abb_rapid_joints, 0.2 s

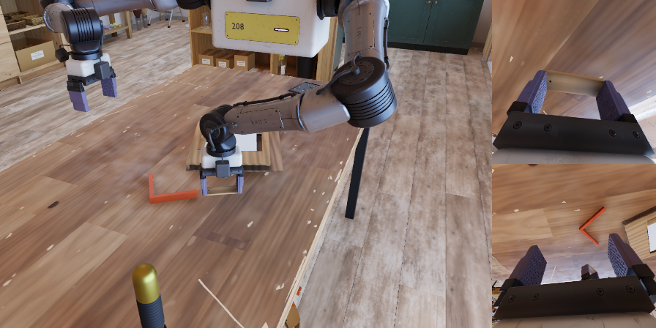R joints 59 69 -64 128 -100 94 -34, 394 -320 289, 1 0 -100, -100 0 -1, 94. L joints 72 16 -112 107 64 -70 -52, 373 6 95, 1 -1 -100, -50 87 -2, 76. Torso joints 414. Base. Camera 1113 369 650, -80 -32 -51, -37 93 0
T_ROB_R: MoveAbsJ [59.3,68.8,-63.6,128.0,-100.3,94.5,-33.6], vmax, fine, tool0;
T_ROB_R: g_MoveTo 94.0;
T_ROB_L: MoveAbsJ [72.3,16.2,-112.1,106.7,64.1,-70.0,-51.7], vmax, fine, tool0;
T_ROB_L: g_MoveTo 76.0;
Set_torso [414.1];
Set_base [0.0,0.0,0.0];

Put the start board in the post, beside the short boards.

T_ROB_L: MoveAbsJ [73.3,12.2,-115.0,110.3,63.7,-70.1,-63.3], vmax, fine, tool0;
T_ROB_L: g_MoveTo 73.1;
Set_base [-0.2,0.0,0.0];
